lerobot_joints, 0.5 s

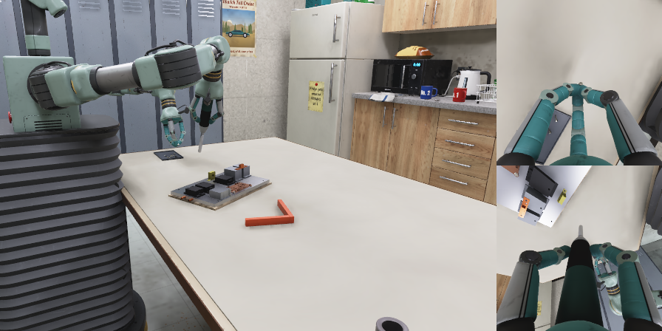R joints 103 51 -90 104 -93 91 84, 489 -176 234, 4 42 -90, -54 77 34, 26, tips 0 -22 145, 22 13 146, -12 10 145. L joints 82 45 -86 106 -106 80 -82, 484 124 90, 1 -43 -90, -47 -80 37, 0, tips 0 3 146, 5 -1 145, -4 -5 147. Torso joints 283. Base. Camera -10 -1335 421, 48 83 -27, 87 -50 1
{"right_j1.pos": 103.3, "right_j2.pos": 50.6, "right_j3.pos": -90.0, "right_j4.pos": 103.5, "right_j5.pos": -93.3, "right_j6.pos": 91.2, "right_j7.pos": 83.7, "right_grip.pos": 18, "right_thumb_x.pos": 0.0, "right_thumb_y.pos": -21.9, "right_thumb_z.pos": 144.9, "right_index_x.pos": 22.1, "right_index_y.pos": 12.9, "right_index_z.pos": 145.5, "right_middle_x.pos": -12.4, "right_middle_y.pos": 9.7, "right_middle_z.pos": 144.7, "left_j1.pos": 81.9, "left_j2.pos": 45.0, "left_j3.pos": -86.2, "left_j4.pos": 106.3, "left_j5.pos": -106.3, "left_j6.pos": 79.7, "left_j7.pos": -82.1, "left_grip.pos": 0, "left_thumb_x.pos": 0.0, "left_thumb_y.pos": 3.4, "left_thumb_z.pos": 146.0, "left_index_x.pos": 4.8, "left_index_y.pos": -1.0, "left_index_z.pos": 145.3, "left_middle_x.pos": -4.2, "left_middle_y.pos": -5.4, "left_middle_z.pos": 146.6, "t1.pos": 283.3, "forward.pos": 0.0, "left.pos": 0.0, "turn_left.pos": 0.0}

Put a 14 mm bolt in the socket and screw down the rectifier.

{"right_j1.pos": 96.8, "right_j2.pos": 43.7, "right_j3.pos": -83.8, "right_j4.pos": 105.9, "right_j5.pos": -90.7, "right_j6.pos": 78.3, "right_j7.pos": 110.2, "right_grip.pos": 8, "right_thumb_x.pos": 1.0, "right_thumb_y.pos": 6.6, "right_thumb_z.pos": 128.2, "right_index_x.pos": -14.3, "right_index_y.pos": -8.8, "right_index_z.pos": 118.5, "right_middle_x.pos": 19.3, "right_middle_y.pos": -9.5, "right_middle_z.pos": 115.7, "left_j1.pos": 77.0, "left_j2.pos": 38.9, "left_j3.pos": -82.2, "left_j4.pos": 104.0, "left_j5.pos": -100.9, "left_j6.pos": 69.0, "left_j7.pos": -107.4, "left_grip.pos": 34, "left_thumb_x.pos": 0.0, "left_thumb_y.pos": -26.4, "left_thumb_z.pos": 123.1, "left_index_x.pos": -30.2, "left_index_y.pos": 17.0, "left_index_z.pos": 110.3, "left_middle_x.pos": 31.5, "left_middle_y.pos": 17.9, "left_middle_z.pos": 108.6, "t1.pos": 288.7, "forward.pos": 0.0, "left.pos": 0.2, "turn_left.pos": 0.0}
